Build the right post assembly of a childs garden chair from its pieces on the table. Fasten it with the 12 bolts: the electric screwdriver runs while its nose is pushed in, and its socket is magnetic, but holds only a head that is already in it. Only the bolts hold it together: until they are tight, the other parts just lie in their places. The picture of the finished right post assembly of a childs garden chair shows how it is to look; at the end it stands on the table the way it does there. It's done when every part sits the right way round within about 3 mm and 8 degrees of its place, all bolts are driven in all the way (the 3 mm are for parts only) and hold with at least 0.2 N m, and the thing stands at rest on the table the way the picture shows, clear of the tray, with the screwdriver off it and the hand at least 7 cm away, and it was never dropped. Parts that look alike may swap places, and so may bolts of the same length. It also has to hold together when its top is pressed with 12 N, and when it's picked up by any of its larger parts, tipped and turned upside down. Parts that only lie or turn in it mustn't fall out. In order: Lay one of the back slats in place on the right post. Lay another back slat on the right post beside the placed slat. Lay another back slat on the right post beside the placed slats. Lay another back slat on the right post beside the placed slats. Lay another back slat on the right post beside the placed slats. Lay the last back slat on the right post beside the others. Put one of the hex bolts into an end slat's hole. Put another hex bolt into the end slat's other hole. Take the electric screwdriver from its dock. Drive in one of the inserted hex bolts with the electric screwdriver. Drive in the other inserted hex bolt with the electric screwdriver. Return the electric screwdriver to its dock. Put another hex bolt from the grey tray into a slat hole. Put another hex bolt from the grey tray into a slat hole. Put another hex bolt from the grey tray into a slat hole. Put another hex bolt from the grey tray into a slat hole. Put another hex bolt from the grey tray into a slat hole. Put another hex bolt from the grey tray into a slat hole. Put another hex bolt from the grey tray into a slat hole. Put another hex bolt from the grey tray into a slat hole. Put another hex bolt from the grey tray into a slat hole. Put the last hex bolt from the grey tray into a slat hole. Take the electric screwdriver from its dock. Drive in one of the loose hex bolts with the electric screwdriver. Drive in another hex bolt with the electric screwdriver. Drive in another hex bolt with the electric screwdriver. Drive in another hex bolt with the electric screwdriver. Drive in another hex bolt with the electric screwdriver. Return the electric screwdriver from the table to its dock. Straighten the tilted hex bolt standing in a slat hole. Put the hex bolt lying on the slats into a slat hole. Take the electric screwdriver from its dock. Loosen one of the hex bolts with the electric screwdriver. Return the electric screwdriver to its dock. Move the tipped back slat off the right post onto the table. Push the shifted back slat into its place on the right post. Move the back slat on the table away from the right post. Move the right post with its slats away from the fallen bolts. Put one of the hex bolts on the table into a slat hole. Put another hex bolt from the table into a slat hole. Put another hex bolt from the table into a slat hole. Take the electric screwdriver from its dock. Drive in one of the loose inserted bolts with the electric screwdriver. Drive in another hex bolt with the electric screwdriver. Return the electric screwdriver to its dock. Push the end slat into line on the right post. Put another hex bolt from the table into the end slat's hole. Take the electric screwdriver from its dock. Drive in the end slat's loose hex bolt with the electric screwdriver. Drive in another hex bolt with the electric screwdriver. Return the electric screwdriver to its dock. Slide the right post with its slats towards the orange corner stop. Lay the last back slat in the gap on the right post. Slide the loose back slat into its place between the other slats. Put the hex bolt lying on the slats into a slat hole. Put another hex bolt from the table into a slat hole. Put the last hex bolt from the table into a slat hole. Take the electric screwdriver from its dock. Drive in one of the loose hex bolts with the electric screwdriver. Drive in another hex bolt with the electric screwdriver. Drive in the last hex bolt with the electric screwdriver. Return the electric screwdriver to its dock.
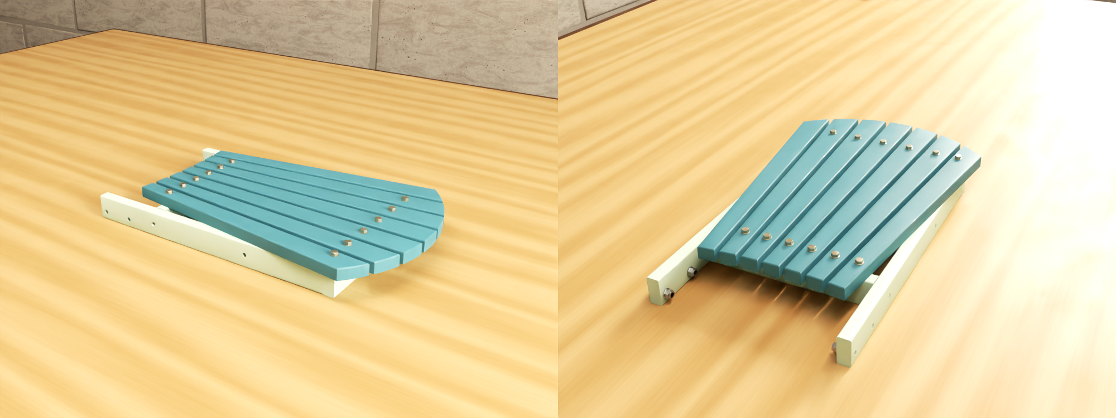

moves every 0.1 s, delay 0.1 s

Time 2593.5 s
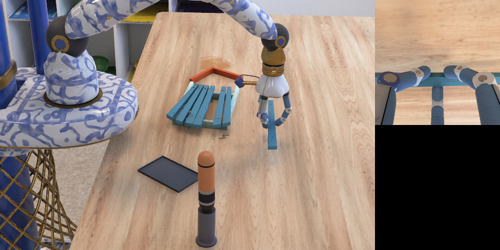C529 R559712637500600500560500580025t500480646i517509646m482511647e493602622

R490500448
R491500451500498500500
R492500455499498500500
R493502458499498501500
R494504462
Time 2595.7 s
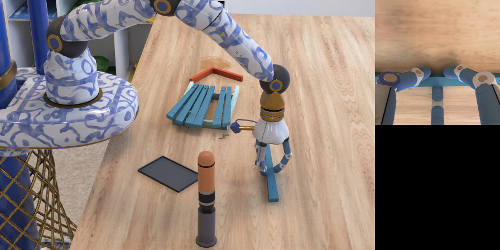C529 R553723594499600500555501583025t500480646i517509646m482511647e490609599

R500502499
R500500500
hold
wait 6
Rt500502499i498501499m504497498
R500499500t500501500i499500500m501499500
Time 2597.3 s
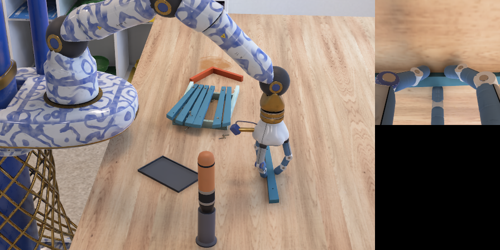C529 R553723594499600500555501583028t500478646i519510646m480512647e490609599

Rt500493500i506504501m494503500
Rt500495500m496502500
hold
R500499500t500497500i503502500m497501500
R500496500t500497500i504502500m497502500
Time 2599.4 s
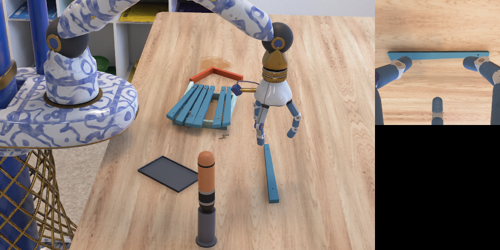C529 R553696594499600500555501583083t500450647i543525647m457525647e481595602

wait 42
R499500503500499500500
R497500510500495500500
R494501520500491500500
R491502530500487500500
R489503537500484500500
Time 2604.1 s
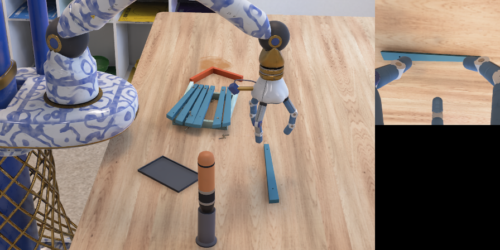C529 R551696601500600499545501589083t500450647i543525647m457525647e480592604

R487504544500481500500
R486504549501479500500
R485504551501478500500
R485503550500478501500
R485503549500478501500
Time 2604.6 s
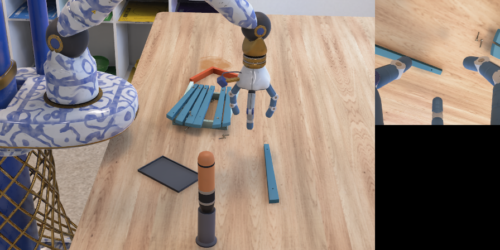C529 R542698626500600499509501600083t500450647i543525647m457525647e478587612

R486503549500479500500
R486503546501480500500
R487503543501482500500
R489503538500484501500
R490502535500485501500
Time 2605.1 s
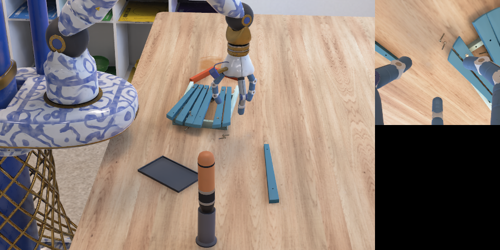C529 R534700649500600499475501597083t500450647i543525647m457525647e478585620

R492502530501487500500
R493502525501489500500
R494502521500491500500
R496501516500493500500
R498500508
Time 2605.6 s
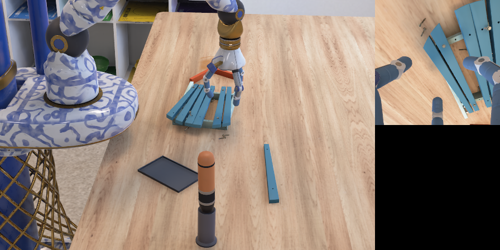C529 R529701661500600499457501590083t500450647i543525647m457525647e480585625

hold
R500500500
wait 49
R500501500
R500508500
R500516500
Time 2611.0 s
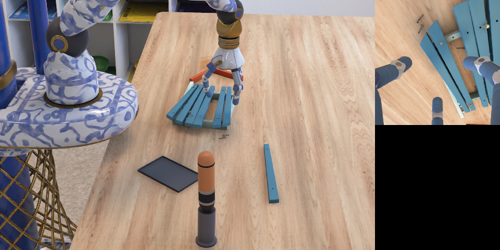C529 R529702662500600500456500590083t500450647i543525647m457525647e480586625

R499520500
R500520499
R500517499
R500513499
R499507500
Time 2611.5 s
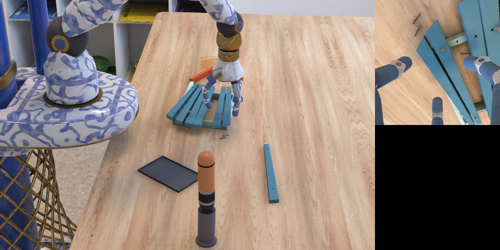C529 R529712661500600500456500590083t500450647i543525647m457525647e485591626

hold
R500500500
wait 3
R500500500
R500502499
R500505499
R500506500
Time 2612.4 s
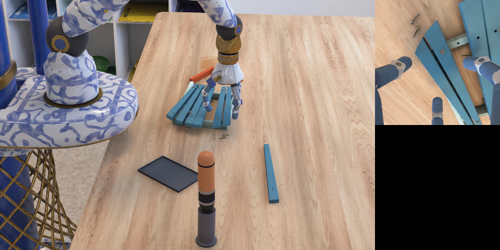C529 R529714661500600500456500590083t500450647i543525647m457525647e486591626

R500506500
R500506500
R500506501
R500505501
R500504500
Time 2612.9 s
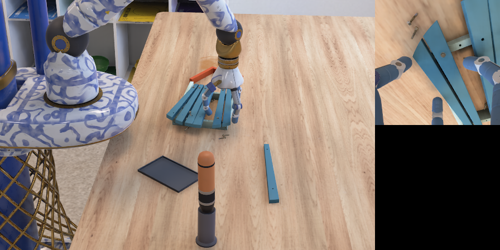C529 R529716661500600500456500590083t500450647i543525647m457525647e487593627

R500504500
R500504500
R500503500
R500502499
hold
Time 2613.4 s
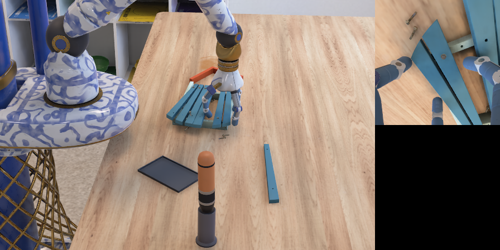C529 R529718661500600500456500590083t500450647i543525647m457525647e488594627

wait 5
Rt500502500i498499500m502499500
Rt500508500i493496500m507496500
Rt500512500i490494500m510494500
Rt500512500i490494500m511494500
Rt500502500i498499500m503499500
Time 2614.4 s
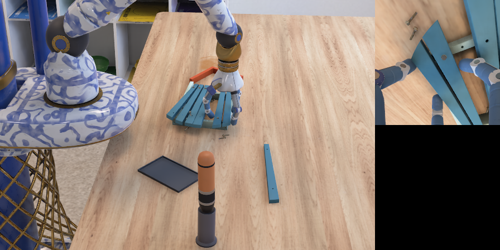C529 R529719661500600500456500590064t500461647i535520647m465520647e488594627

Rt500508498i489493497m511494497
Rt500517495i477487492m521488492
Rt500524492i469482487m529484487
Rm525488489
Rt500520493i468481486m521493491
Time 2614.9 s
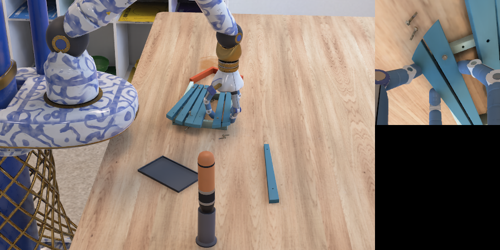C529 R529719661500600500456500590046t500470645i533520646m477507642e488594627

Rt500516495i472483489m515501496
Rt500513496i474484491m512501497
Rt500505499i480488494m505506501
Rt500501500i485490496m501508502
Rt500499500i488492497m498510503
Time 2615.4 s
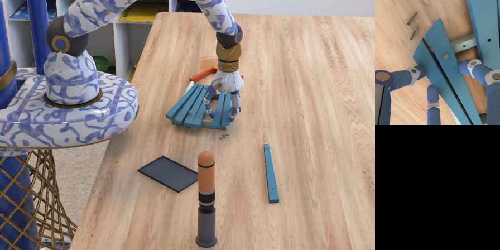C529 R529719661500600500456500590039t500475644i532520646m481503642e488594627

Rt500497501i491494498m496511503
Rt500496501i492495499m496508502
R500500500i493497499
Rt500497501i494498500m498504501
Ri495498500m499504501
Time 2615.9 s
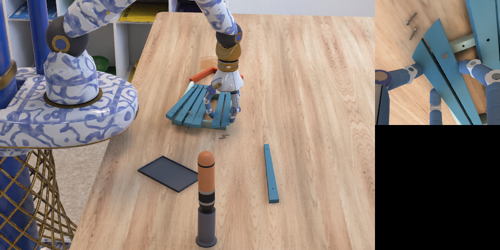C529 R529718661500600500456500590049t500470646i533519647m474511645e488594627

Ri494498499m502501500
Rt500501500m502501500
Rt500501500i495498499m501502500
Rm500502500
Rt500499500m500503500
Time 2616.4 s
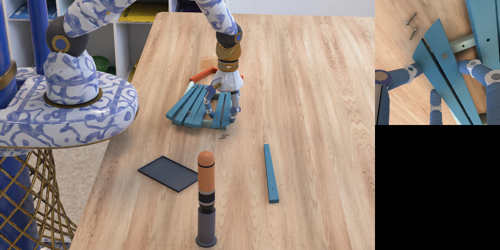C529 R529718661500600500456500590050t500469646i533520647m472512646e488594627

Ri496497499m500503500
hold
Rt500502499i494498499m504499499
Rt500504499i492498499m508495498
Rt500505499i490497498m509493497
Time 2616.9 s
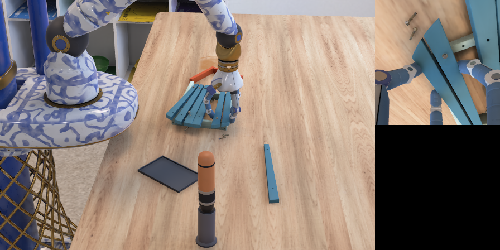C529 R529718661500600500456500590051t500469646i533520647m472513646e488594627

Ri490497498
Rt500502499i491497498m502501499
Rt499500500i493497499m500504501
Rt500499500i494497499m499506501
Rt500499500i495497499m499506501
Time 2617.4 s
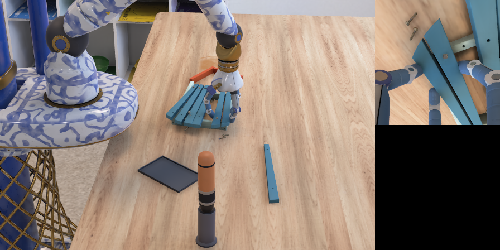C529 R529718661500600500456500590048t500470646i532520647m474509645e488594627

Rt500499500i496497499m499506501
hold
Rt500501500i494497499m504500499
Rt500503499i491497498m507496497
Rt500504499i490497498m508495497
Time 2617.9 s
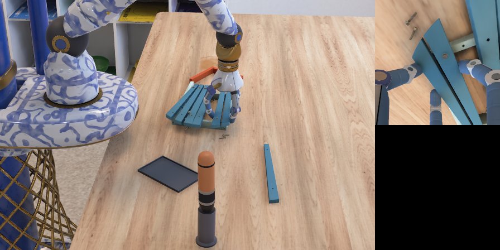C529 R529718661500600500456500590050t500469646i533520647m472512645e488594627

Ri491498498m507497498
Rt500502499m505499499
Rt500501500i493497499m501503501
Rt499500500i494497499m500504501
Rm500504501
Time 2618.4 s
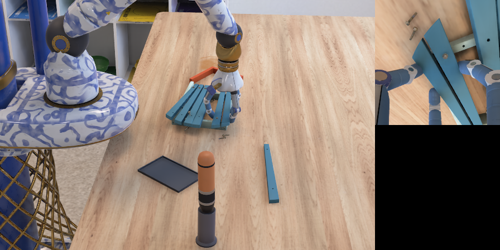C529 R529718661500600500456500590048t500470646i533520647m474510645e488594627

Rt500499500i495497499
Rm500504500
Rm501503500
Rt500502500i493497499m504500499
Rt500504499i491496498m507497497
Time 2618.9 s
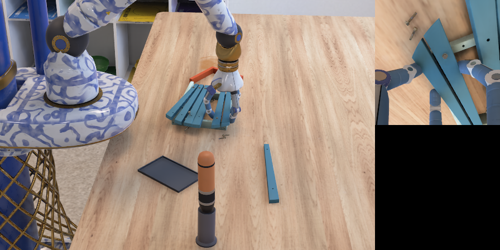C529 R529718661500600500456500590050t500469646i533520647m473511645e488594627

hold
Ri491497498m504499499
Rt500502500i492497499m502501501
Rt500501500
Ri493497499m502502500
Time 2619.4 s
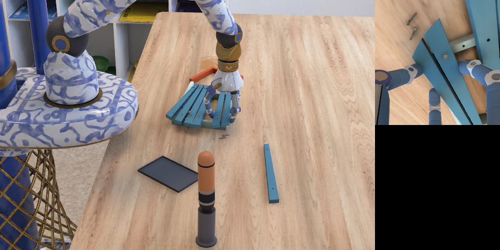C529 R529718661500600500456500590048t500470646i532520647m474510645e488594627

Rt499500500i494497499m500504500
Rt500499500i495497499
Rm499505501
Rt500499500i496497499
Rt500501500i495497499m503501500
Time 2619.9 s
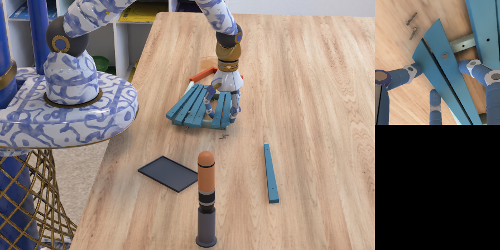C529 R529718661500600500456500590051t500469646i533520647m472512645e488594627

Rt500502500i493498499m506498499
Rt500503499i492498498m507497497
Rm503499499
Rt500501500i494497499m501502500
hold
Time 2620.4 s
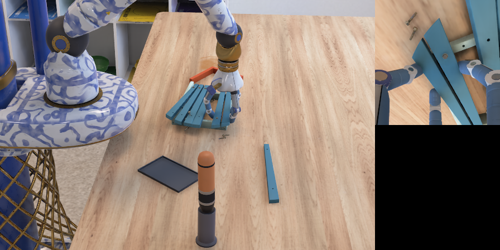C529 R529719661500600500456500590049t500470646i532520647m473511645e488594627

Rm502502500
Rt499500500m501503500
Rt500499500i495497499m500503501
Rm499504501
Ri496497499
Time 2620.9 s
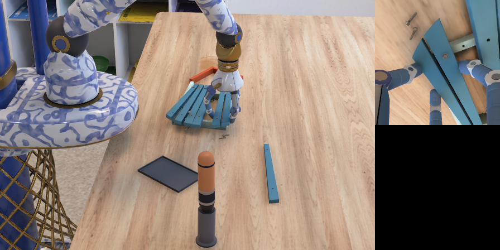C529 R529718661500600500456500590051t500469646i533520647m472512646e488594627

Ri495497499m502502500
Rt500502500i494497499m505499499
Rt500503499i493497499m506497498
hold
Rt500501500m502501500
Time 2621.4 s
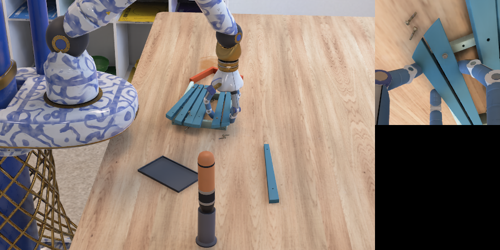C529 R529719661500600500456500590050t500469646i533520647m473512646e488594627

Ri494497499m501502500
Rt500499500i495497499m500503500
Rm500503500
Rt500499500i496497499m500504500
Rt500501500i495497499m503501500
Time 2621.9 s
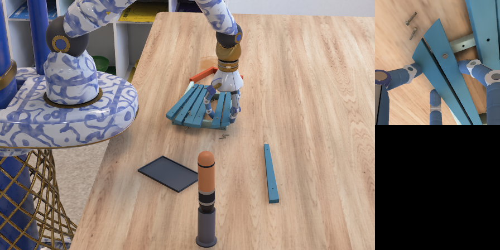C529 R529718661500600500456500590051t500468646i533520647m472513646e488594627

Rt500504499i492497498m507496498
Rt500505499i490496498m509494497
Rt500504499i491497498m506497498
Rt500502500i493497499m502501500
Rt500500499i494497499m500504501
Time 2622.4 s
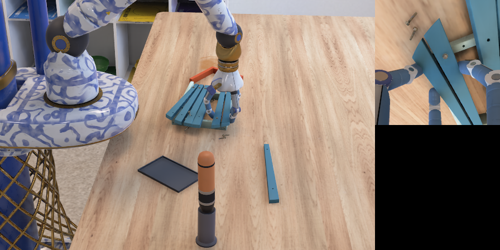C529 R529719661500600500456500590048t500470646i532520647m474509645e488594627

Rt500499500i495497499m499505501
Ri496497499m499505501
hold
Rt500501500i494497499m503501499
Rt500502500i493497499m505499499
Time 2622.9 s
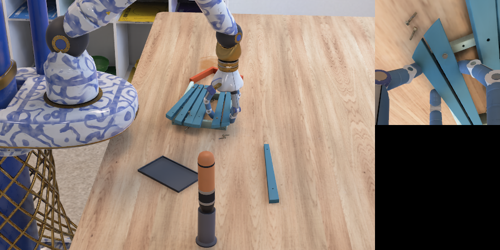C529 R529719661500600500456500590051t500469646i533520647m472512646e488594627

Rt500507498i486494497m512492495
Rt500514495i477489492m519487490
Rt500517493i472486489m522487488
Ri472485488m517494491
Rt500517493i470482487m513500495
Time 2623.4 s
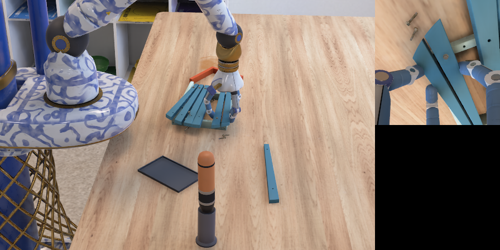C529 R529719661500600500456500590039t500473645i531521647m483498639e488594627

Ri470481487m510504499
hold
Ri471480487
Rm511505498
Ri471479487
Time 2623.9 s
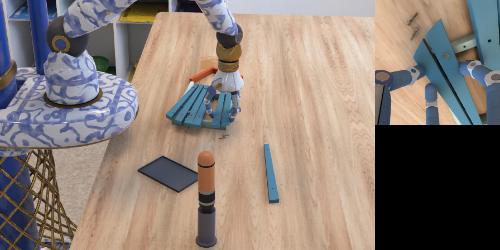C529 R529719661500600500456500590038t500474645i532521647m483498640e488594627

Rm511506498
Ri471478487
hold
Ri472478486m511507498
Ri472477486m511508498
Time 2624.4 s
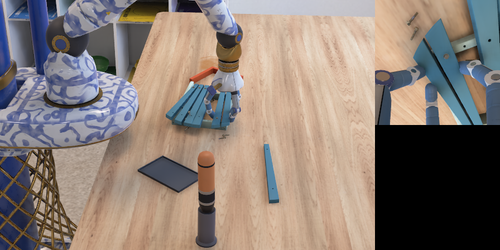C529 R530719661500600500456500590038t500474645i532521647m483499640e488594627

hold
hold
Ri472477486m512509499
Ri472476486
Rm512510499
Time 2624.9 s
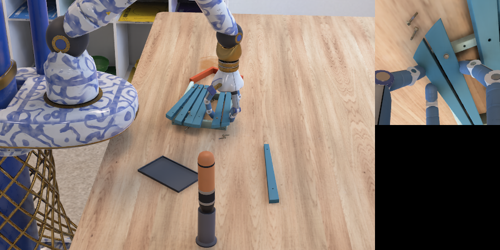C529 R530718661500600500456500590038t500474645i532520647m483499640e488594627

hold
Ri472476486m512511499
Ri472475486
hold
Rm513512498
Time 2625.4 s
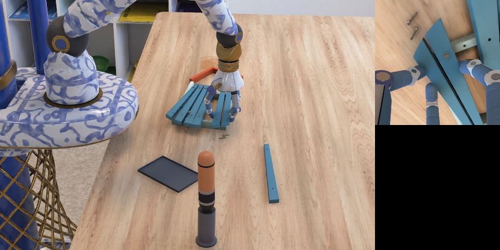C529 R530718661500600500456500590037t500475645i533520647m484499640e488594627

hold
Ri472474485m513513498
hold
Rm513514498
Ri472474485
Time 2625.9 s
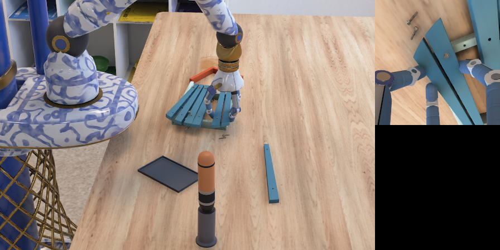C529 R530718661500600500457500590037t500475645i533520647m484499640e488594627

Rm513515499
hold
Ri473473485
Rm513515499
Rm512516499
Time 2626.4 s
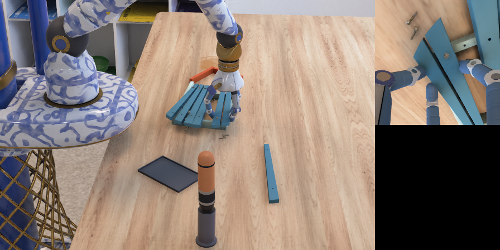C529 R530718661500600500457500590037t500475645i533520647m484499641e488594627

hold
Rm512517499
hold
Rt500514494
hold
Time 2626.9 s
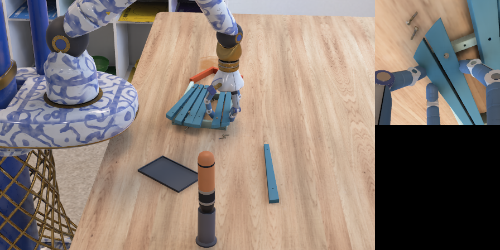C529 R530718661500600500457500590037t500475644i534520647m484500641e488594627

hold
Ri473472485m512517500
hold
Rm511517500
hold
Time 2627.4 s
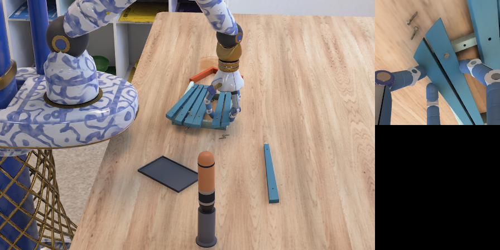C529 R530718661500600500457500590037t500476644i534520647m484500641e488594627

hold
hold
hold
Ri473472484
hold
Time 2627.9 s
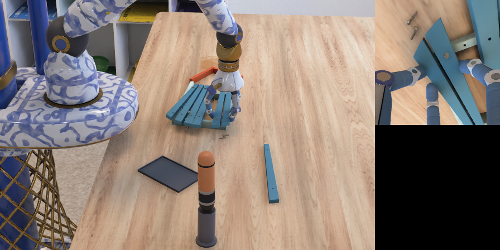C529 R530718661500600500457500590037t500476644i534520647m484500641e488594627

Rt500510496i478480490m505509500
Rt500503499i494494498m502503500
Rt500499500i501500500m499500500
Rt500499500i501500500m499501501
Rt500499500i501500500m498502501
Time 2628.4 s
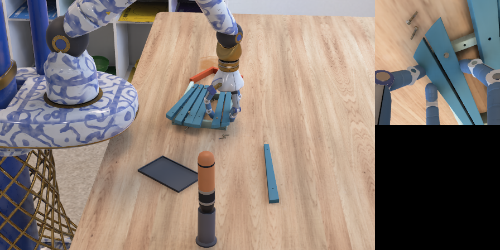C529 R530718661500600500456500590041t500473645i535521648m483498640e488594627

Rt500498500i502501500m498503501
Rt500494500i504502500m492509503
Rt500491501i503501499m484514504
Rt500490501i501500499m482516504
Rt500492501i498498499m490515503
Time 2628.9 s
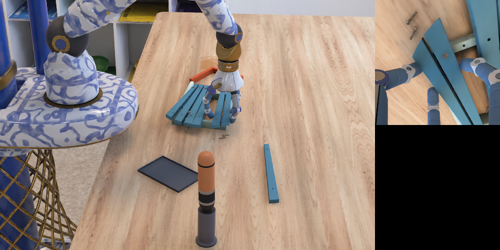C529 R529719661500600500456500590060t500464646i538522647m469511645e488594627

Rt500492501i501500500m495509502
R500500500i502501500m498505501
Rt500496500i503502500m497503500
Rt500495500i505503500m494504500
Ri503502500m495503500
